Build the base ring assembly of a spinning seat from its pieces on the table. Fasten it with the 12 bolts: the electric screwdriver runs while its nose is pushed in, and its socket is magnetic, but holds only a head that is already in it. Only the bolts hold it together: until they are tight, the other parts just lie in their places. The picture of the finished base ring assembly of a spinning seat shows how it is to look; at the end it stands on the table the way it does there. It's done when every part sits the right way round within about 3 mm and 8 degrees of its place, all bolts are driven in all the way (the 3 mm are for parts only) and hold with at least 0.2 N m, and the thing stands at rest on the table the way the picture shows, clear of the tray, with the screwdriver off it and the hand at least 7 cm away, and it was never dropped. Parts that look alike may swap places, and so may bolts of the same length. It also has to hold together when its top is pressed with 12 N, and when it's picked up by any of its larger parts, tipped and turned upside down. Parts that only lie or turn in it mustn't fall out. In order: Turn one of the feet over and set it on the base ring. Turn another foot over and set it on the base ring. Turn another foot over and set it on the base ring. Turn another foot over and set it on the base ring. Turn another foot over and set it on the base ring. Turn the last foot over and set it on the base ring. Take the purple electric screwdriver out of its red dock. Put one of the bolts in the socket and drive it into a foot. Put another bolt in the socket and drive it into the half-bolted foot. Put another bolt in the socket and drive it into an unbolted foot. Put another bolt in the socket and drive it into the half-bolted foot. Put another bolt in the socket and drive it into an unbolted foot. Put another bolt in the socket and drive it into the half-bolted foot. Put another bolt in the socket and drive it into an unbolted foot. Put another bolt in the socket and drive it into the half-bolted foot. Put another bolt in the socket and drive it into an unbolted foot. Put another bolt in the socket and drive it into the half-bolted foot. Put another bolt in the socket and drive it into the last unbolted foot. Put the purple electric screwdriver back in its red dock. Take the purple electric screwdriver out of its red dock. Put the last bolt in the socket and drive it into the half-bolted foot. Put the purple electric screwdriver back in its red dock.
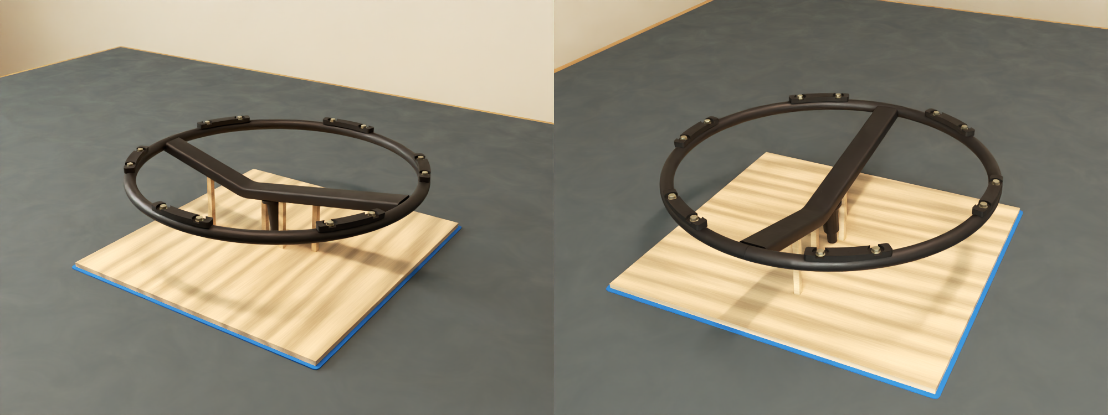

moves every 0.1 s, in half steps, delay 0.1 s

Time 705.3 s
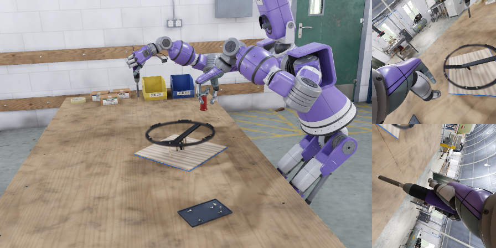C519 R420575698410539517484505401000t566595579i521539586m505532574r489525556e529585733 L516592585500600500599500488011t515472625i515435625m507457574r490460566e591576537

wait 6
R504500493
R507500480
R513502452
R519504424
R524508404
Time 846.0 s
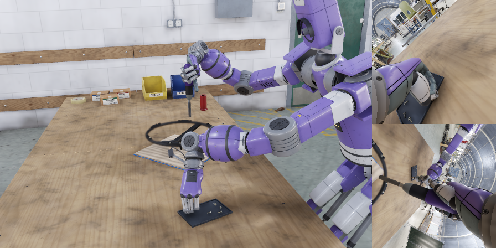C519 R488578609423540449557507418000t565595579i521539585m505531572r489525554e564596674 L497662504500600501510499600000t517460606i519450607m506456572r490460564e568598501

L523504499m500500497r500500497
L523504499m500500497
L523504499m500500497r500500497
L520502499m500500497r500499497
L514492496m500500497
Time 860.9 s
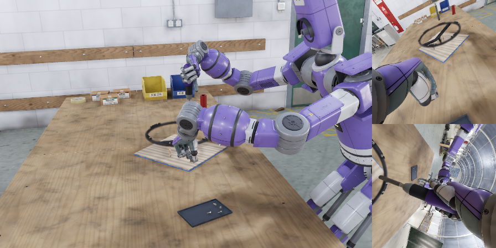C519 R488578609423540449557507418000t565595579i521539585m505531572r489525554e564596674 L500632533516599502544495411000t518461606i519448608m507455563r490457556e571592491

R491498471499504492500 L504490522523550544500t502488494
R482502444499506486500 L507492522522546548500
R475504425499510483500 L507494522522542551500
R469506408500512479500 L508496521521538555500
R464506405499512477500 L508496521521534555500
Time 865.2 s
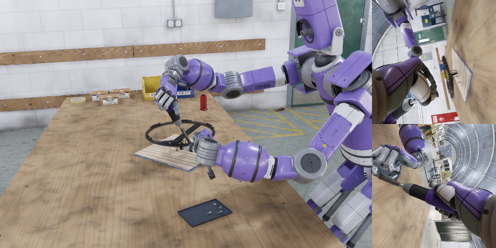C519 R470591549440572465532481407000t565595579i521539585m505531572r489525554e543587628 L499623552434534567436521426000t518460607i519448608m507455563r490457556e584619493

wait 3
L500498500
hold
L499496502
Lt501489494
hold
L502498501
hold
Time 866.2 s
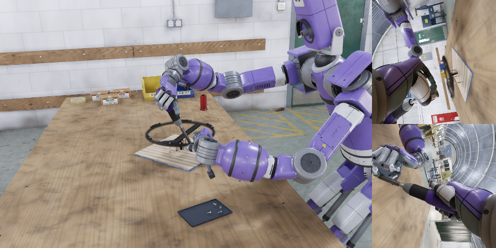C519 R470591549440572465532481407000t565595579i521539585m505531572r489525554e543587628 L499623552434534567436521426000t518460607i519449608m507455563r490457556e584619493

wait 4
L499500502
L497502503497496500500
L497502503493486502500e518502486
L500500503490478502500
Rm501502492 L502498501487474502500
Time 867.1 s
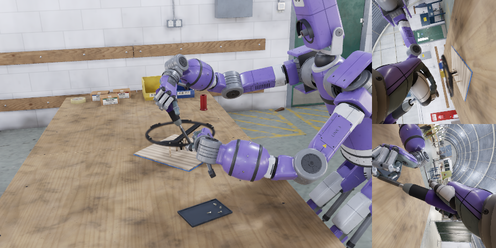C519 R470591549440572465532482407000t566595579i521539585m505531572r489525554e543587628 L498623552430536561441518421000t518460607i519449608m507455563r490457556e587619491

L502500501485472502500
L499498502485470502500
L500498503487474502500
L502498501490480502500
L501498498493486502500
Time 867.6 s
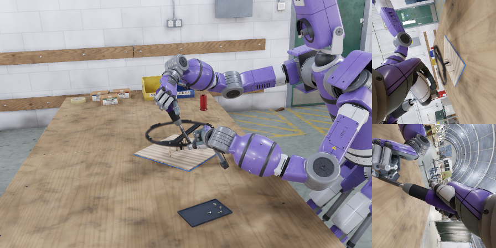C519 R470591549440572465532482407000t566595579i521539585m505531572r489525554e543587628 L498623552418540540459508409000t518460607i519449608m507455563r490457556e592620486

hold
hold
L500500500
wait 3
L500500500499498502500
L499500502493488502500
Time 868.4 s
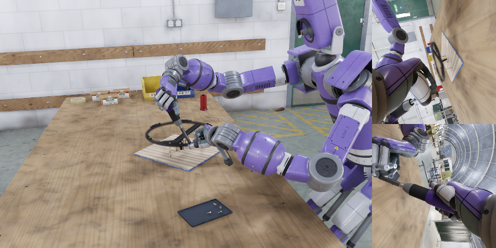C519 R470591549440572465532481407000t566595579i521539585m505531572r489525554e543587628 L498623552415541534465505406000t518460607i519449608m507455563r490457556e594620485

L500500503489480501500
L500500503487474502500
L500500503486472504500
L500502503486472504500
L499502504487474502500
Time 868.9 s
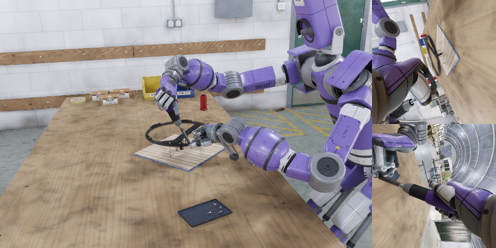C519 R470591549440572465532481407000t566595579i521539585m505531572r489525554e543587628 L498623551410541512484494401000t518461607i519449608m507455563r490457556e595620484

L499502504489478501500t501486492i502511493
L500502503492484501500
hold
Ri501499493m500502491 L500500500499498502500
Lt500491494i501509494
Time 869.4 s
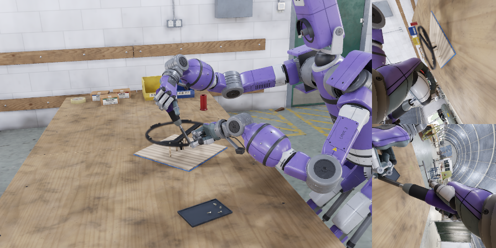C519 R470591549440572465532482407000t566595579i521539585m505531572r489525554e543587628 L498624551409541497498487401000t518459607i520450608m507455563r490457556e594623487

Lt500494496i501506496m500500502r500501501
Lt499496498i500504498m500501503r500501503
Lt500496498m500501504r500502504
Lm499501504r500501504
L500498500501502496500
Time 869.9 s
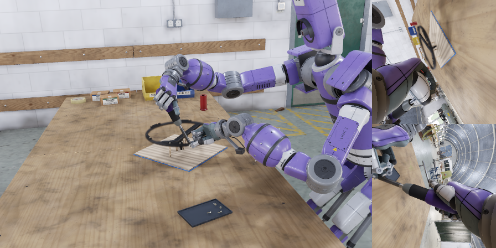C519 R470591549440572465532482407000t566595579i521539585m505531572r489525554e543587628 L498624551408540497498487401000t518459607i519450608m507456566r490459559e594623487

L498496499504508490500m500500502e488480487
L498496499505510486500r500500501
L500496500504508480500
L500496500503504476500t500495497m500500501
L500494500500502476500i501504497
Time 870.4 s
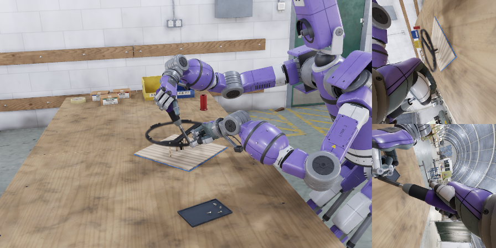C519 R470591549440572465532482407000t566595579i521539585m504531572r489525554e543587628 L498623551414551503491491401000t518459607i519450608m507457569r490459561e590617485

L500496500499500477500i501505497
L498498499497500482500t500494496m500499499r500500499
L498500499499500489500t500493496i501506496
L500500500
Lt501492495i502507495m500500499r500500499
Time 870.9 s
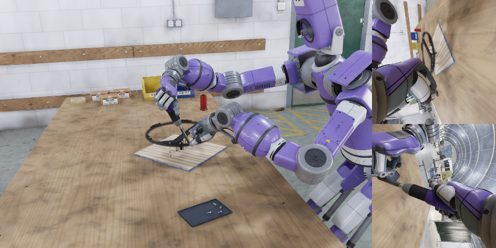C519 R470591549440572465532482407000t566595579i521539585m504531572r489525554e543587628 L498623551422563503489491401000t518459607i519450608m507456568r490459561e586614486

Lt501491495i502508495m500500498r500500498
hold
Lt501490494i502509494r500499498
Lm500500499
L500502500
Lt500494496i501504496m500500501r500501502
Lt500502499i500495499m499499504r500501505
Lt500507499i499490500m499500505r500502507
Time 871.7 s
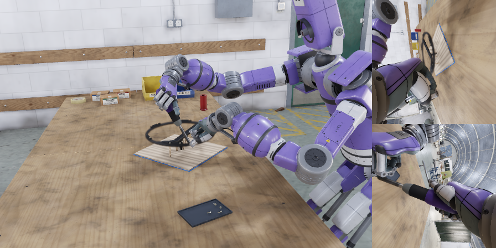C519 R470591549440572465532482407000t566595579i521539585m505531572r489525554e543587628 L498623551422563503490491401000t518459606i519449607m507456567r490459560e586614486

Lt499508500i498490501m500500504
R500498500500502497500 Li499493501m500500502r500501503
Lm500500502
Lm500500502r500500501
hold
Lm500500502
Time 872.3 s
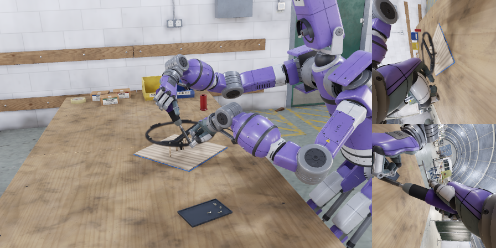C519 R470591549440572465531481407000t566595579i521539585m505531572r489525554e543587628 L498623551422563503489491401004t517467606i518439608m506456574r490460566e586614486

hold
Li500501500m500501501
hold
hold
hold
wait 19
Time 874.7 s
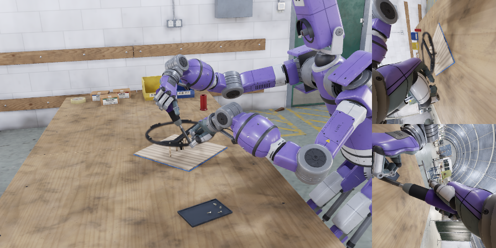C519 R470591549440572465531481407000t566595579i521539585m505531572r489525554e543587628 L498623551422563503490491401003t517467606i518440608m506457574r490460566e586614486

hold
hold
hold
hold
hold
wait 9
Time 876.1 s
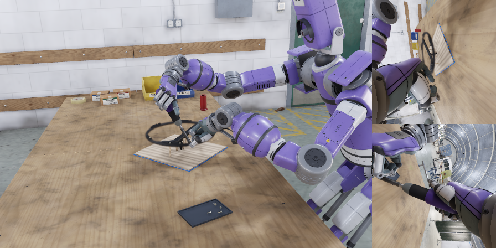C519 R470591549440572465531481407000t566595579i521539585m505531572r489525554e543587628 L498623551422563503490491401003t517467606i518440608m506457574r490460566e586614486

R499492502 L506496500
R496484502 L513492501
R490476502500498500500 L523490499500498497500
R489474506 L530492497501496496500t500498500i500502500
R500478524502500504500 L527500484505486491500t500496500i500505500
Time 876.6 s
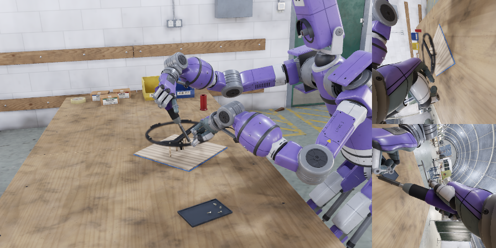C519 R469588549440572465532481407000t566595579i521539585m505531572r489525554e542584626 L501622551423564502490492401003t517467606i518440608m506457574r490460566e588614484

R516484546502498507500 L524510470510474485500
R531494570502496510500 L520520453515460476500t500497500i500505500
R541496589501496511500 L519528436518450468500i500505500
R548500603502496513500 L518534434520444465500i500505500
R547498608502494513500 L517534435522442466500t500498500
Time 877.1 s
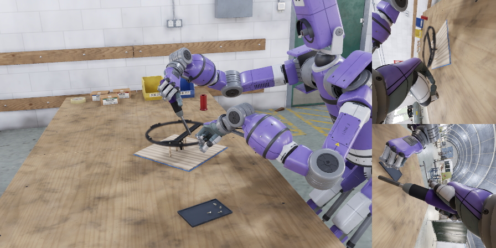C519 R475585565435567464535485408000t566595579i521539585m505531572r489525554e547592645 L508627539438578489520502402000t517462606i519447608m506457574r490460566e595617480

R544500608502494513500e543522596 L518534434522440469500t500497500
R540498599501494511500 L521532431522440472500t500496500i500501499
R540498594504494511500 L522532429521440476500t500496500
R541498592504494511500 L522532429521440476500t501498499i501504498
R542500595502494513500 L524534428521438479500t501494496i501508495m500500497r500500498
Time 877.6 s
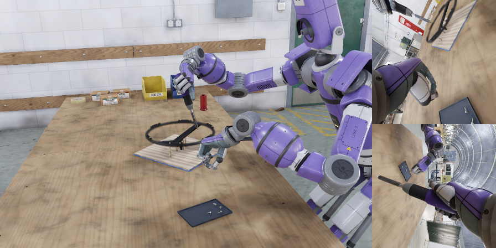C519 R485585591429559462541492409000t566595579i521539585m505531571r489525554e559597667 L514636522469593482568509428000t517459607i519448608m506457574r490460566e604620477

R540500597502494513500 L525536429521436482500t502490493i503512492r500500497
R540498594502494513500 L522534429520436483500t502488492i503512492m500500497r500500497
R542494598502494513500e570492569 L521534425520434486500m500500497r500500497
R542494598502494513500 L521532425519436487500m500500497r500500497
R543496602502496513500 L521532428518436489500m500500497r500500497
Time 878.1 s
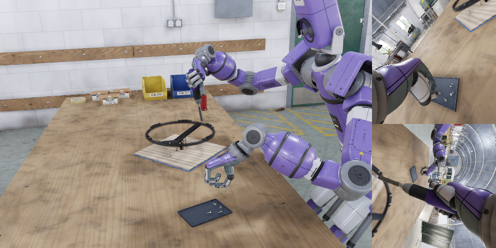C519 R496584615423550459546498411000t566595579i521539585m505531571r489525554e576597685 L521645503492599491597506478000t517459606i519450607m507457570r490460562e614623475

R545498601502496513500 L517536438515444492500m500500497r500499497
R543500596502494513500 L513542455510458495500m500500497r500499497
R536504583504494511500 L506542476505476497500m500500497r500499497
R527512566503496508500 L498534493m500500497r500499498
R516528543 L497520497m500499498
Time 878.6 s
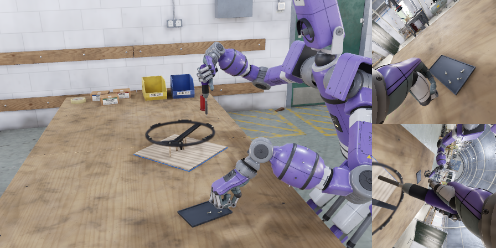C519 R506584638420541457550505413000t566595579i521539585m504530571r489525554e593596694 L524655491500600500599500516000t517459606i519450607m507457565r490459557e618627477

R508540521500500500500 L500508500r500499499
R505538507 Lm500499499r500499499
R503526503 Lr500499499
R500512503
hold
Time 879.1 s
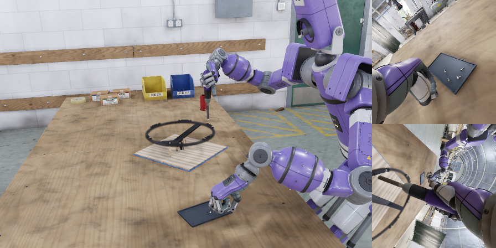C519 R508592643419540456550506414000t566595579i521539585m504530571r489525554e596601693 L524656491500600500599500515000t517459606i519450607m507455563r490457556e619627478

hold
hold
hold
hold
hold
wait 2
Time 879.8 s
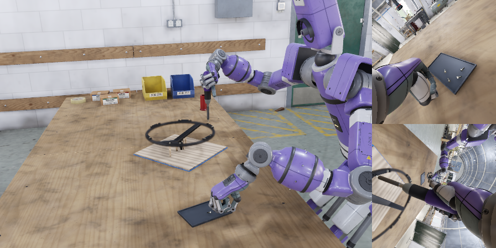C519 R508592643420540456550506414000t566595579i521539585m504530571r489525554e596602693 L524656491500600499599500515000t517459606i519450607m507455563r490457556e619627478

hold
hold
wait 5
R501502498e505498504
R500510500
R500512500 L500500500
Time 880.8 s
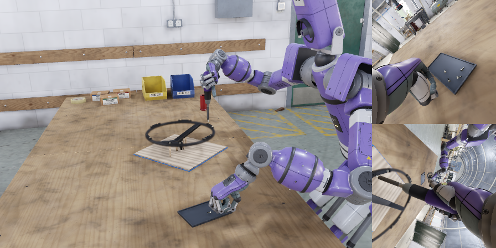C519 R508593643419540456550506414000t566595579i521539585m504530571r489525554e597602693 L524657491500600499599500515000t517459606i519450607m507455563r490457556e619628477

R500510500
R500506500
R500504500
R500504500
R500506500
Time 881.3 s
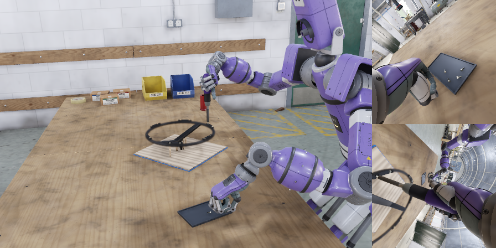C519 R507595643420540456550506414000t566595579i521539585m504530571r489525554e597603693 L524656491500600499599500515000t517459606i519450607m507455563r490457556e618628477

R500504500
hold
hold
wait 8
R503500500
R503502500
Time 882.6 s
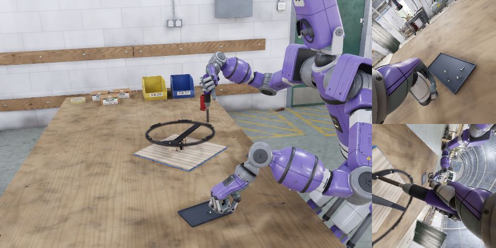C519 R508596643420541456550506414000t566595579i521539585m504530571r489525554e597603693 L524657491500600499599500515000t517459606i519450607m507455563r490457556e618628477

hold
hold
hold
R499498502
R497498500
hold
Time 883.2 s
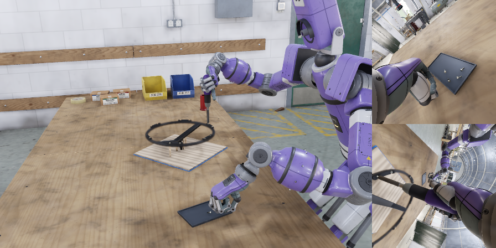C519 R507596643420540456550506414000t566595579i521539585m504530571r489525554e597603693 L524657491500600499599500515000t517459606i519450607m507455563r490457556e618628477

hold
R500498500
hold
hold
R500498500502500501500
hold
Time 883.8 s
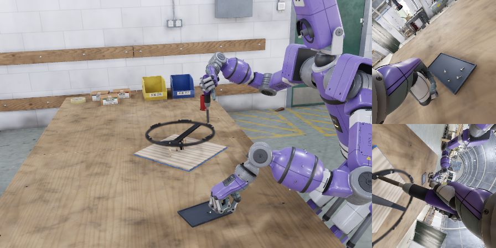C519 R507596643420540456550506414000t566595579i521539585m504530571r489525554e597603693 L524657491500600499599500515000t517459606i519450607m507455563r490457556e618628477

R500500500
R499504502
R499506502
R500506500
R500506500
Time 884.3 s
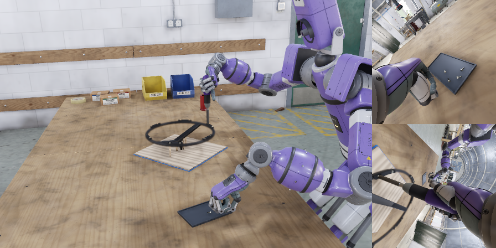C519 R507597643419540457550506413000t566596579i521539585m505530571r489525554e597604693 L524657491500600499599500515000t517459606i519450607m507455563r490457556e618628477

R498508499
R496510499
R496512499
R496510499
hold
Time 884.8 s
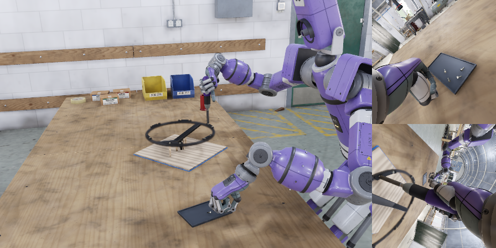C519 R507598643420541457550506413000t565596579i521539585m504530571r489525554e597604693 L524656491500600499599500515000t517459606i519450607m507455563r490457556e618628477

hold
R498508499
hold
R497508500
R497508500
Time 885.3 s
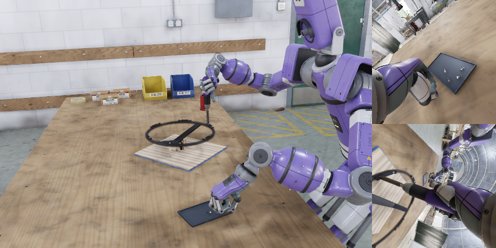C519 R507598642420541457550506413000t565596579i521539585m504530571r489525554e597604693 L524656491500600499599500515000t517459606i519450607m507455563r490457556e619628477

hold
R497508497
hold
hold
R497508500
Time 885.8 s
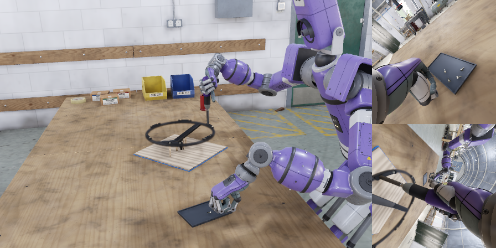C519 R507598642420541457550506413000t565596579i521539585m504530571r488525554e597604693 L524656491500600499599500515000t517459606i519450607m507455563r490457556e618628477

hold
R498508499
hold
hold
hold
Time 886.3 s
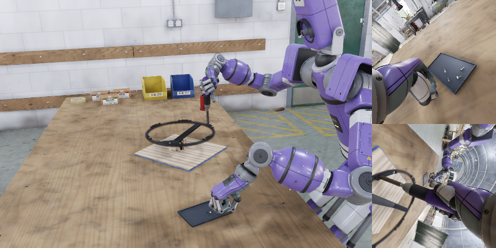C519 R507599642420541457550507413000t565596579i521539584m504530571r488525554e597604692 L524656491500600499599500515000t517459606i519450607m507455563r490457556e618628477

hold
hold
hold
hold
hold
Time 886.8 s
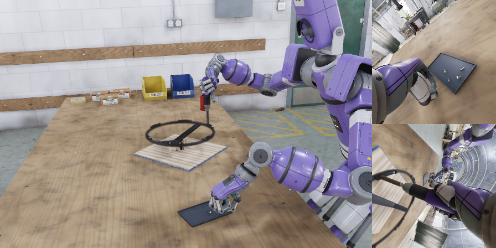C519 R507599642420541457550507414000t565596579i521539584m504530571r488525554e597604692 L524656491500600499599500515000t517459606i519450607m507455563r490457556e618628477

hold
hold
R499508502
hold
R500508500
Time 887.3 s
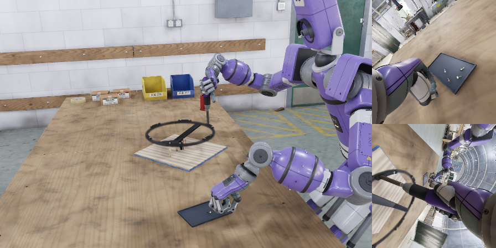C519 R507599642420541457550507414000t565596579i521539584m504530571r488525554e597604692 L524656491500600499599500515000t517459606i519450607m507455563r490457556e618628477

R498508499
hold
hold
R498508499
R500510500
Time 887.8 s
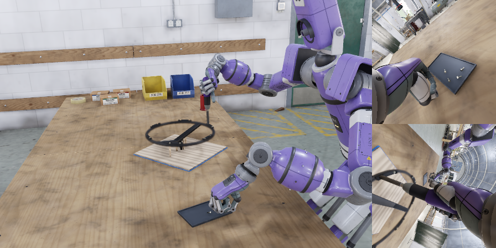C519 R507599642420541457550507414000t565596579i521539584m504530571r488525554e597604692 L524656491500600499599500515000t517459606i519450607m507455563r490457556e618628477

hold
hold
R497508500
hold
R497510500
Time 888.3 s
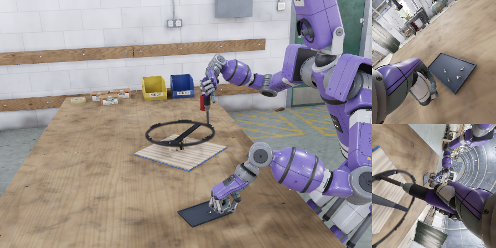C519 R507599642420541457550507414000t565596579i521539584m504530571r488525554e597604692 L524656491500600499599500515000t517459606i519450607m507455563r490457556e618628477

hold
R498508499
hold
hold
hold
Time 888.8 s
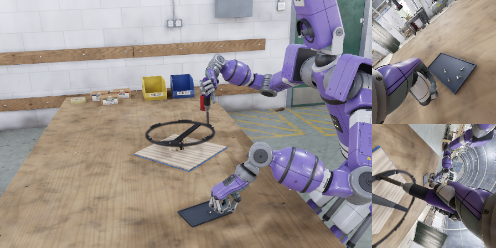C519 R507599642420541456550507414000t566595579i521539585m504531571r488525554e597604692 L524656491500600499599500515000t517459606i519450607m507455563r490457556e618628477

R497508500i500498493m501502492
hold
hold
hold
hold
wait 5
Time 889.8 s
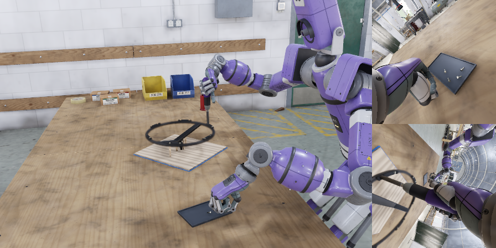C519 R507599643420541457550507413000t565596579i521539584m505530570r488525554e597604692 L524656491500600499599501515000t517459606i519450607m507455563r490457556e618628477

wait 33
R498506499 L499500502500498500500i502511493
R498504499 L496494502500490500500t501493495i501506495m500500502r500501502
R498500499 L493484505502480501500t501501498i500497499m500501507r500501505
R498496499e502498501 L486474507503466503500t500507501i498491501m499500508r500502509
R498492499 L481466510504450501500t500507502i496490502r500502508
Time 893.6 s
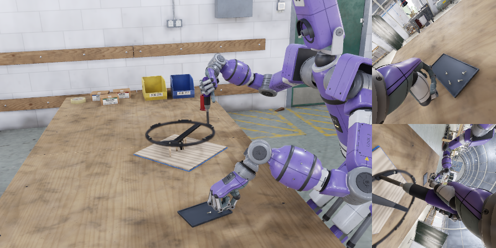C519 R507599642420541457550507413000t565596579i521539584m505530570r488525554e597604692 L523654492499600500597501525000t518460605i521448607m507456567r490458559e617628479

R500488500 L477468511504440501500t500506501i498493501m500500506r500501505
R502480501 L478478513503436500500m500500502
R503468500 L481492513501436498500m500500502
R504462501m500503492 L483506517501434498500m500500501
R502464501 L484518518500434497500
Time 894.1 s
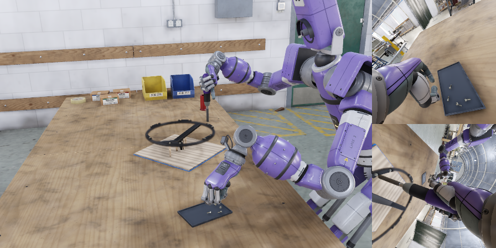C519 R507593642419540457550507414000t566595579i521539584m505530570r489525554e596601693 L517649495497600503566500575004t518467606i518439608m506456574r490460566e601632493

R500472500 L486528519498436496500
R500484500 L486536519497438495500
L486542519495440496500
L491536516495454496500
L495530512497472497500
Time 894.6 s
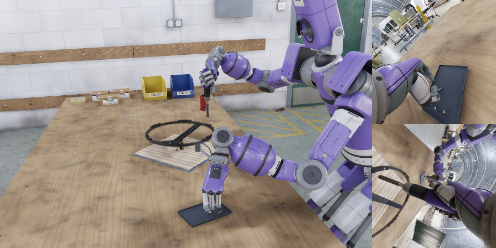C519 R507589643419540457550507414000t566595579i521539584m505530570r489525554e595599694 L514658500500600501519500598004t518467606i518439608m506456574r490460566e590632510

L498524506498486499500
L499520502
L500510500
hold
hold
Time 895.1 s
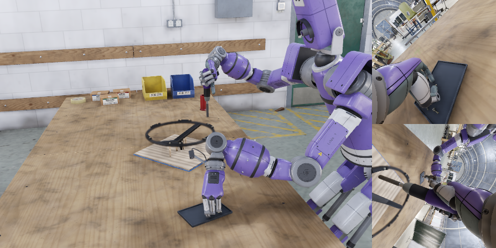C519 R507589643419540457550507414000t566595579i521539584m505530570r489525554e595599694 L513662501500600500513500599004t518467606i518439608m506456574r490460566e589632512

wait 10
L500502500
L500504500
L498504499
L498504499
hold
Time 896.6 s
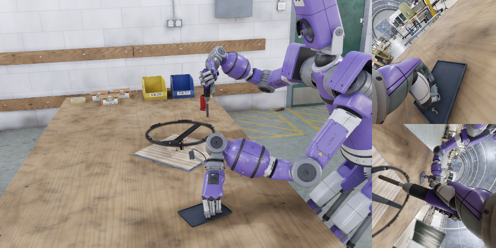C519 R507589643419540457550507414000t566595579i521539584m505530570r489525554e595599694 L513663500500600500513500599004t518467606i518439608m506456574r490460566e589632512

L501504498
hold
L500500500
hold
Li499500500
Li499500500
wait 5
L500502500
Lt500499501i500501501
Lt500495500i501504500
Li501505500
